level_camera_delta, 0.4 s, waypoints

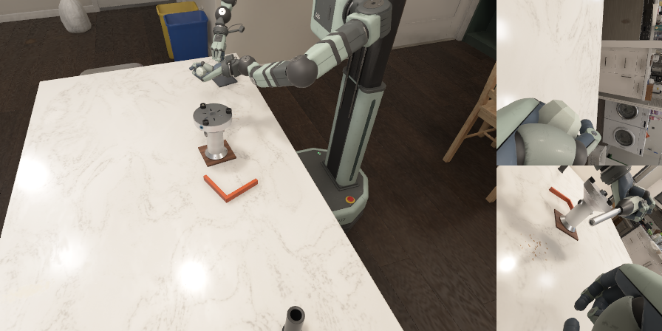R -122 724 1376, 0 99 -15, -24 -15 -96, 4, tips 14 27 90, 15 52 92, 5 36 62, -8 34 55. L -208 594 1125, -85 -40 34, 51 -78 36, 0, tips 31 -51 87, 16 -31 66, 5 -27 63, -7 -23 59. Base. Camera 1613, 0 70 71, 100 1 0

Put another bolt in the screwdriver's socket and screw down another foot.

R474551602518473506501t500500500i500500500m500500500r500500500 L492586540541484467500t498489494i500494477m500489481r499489481
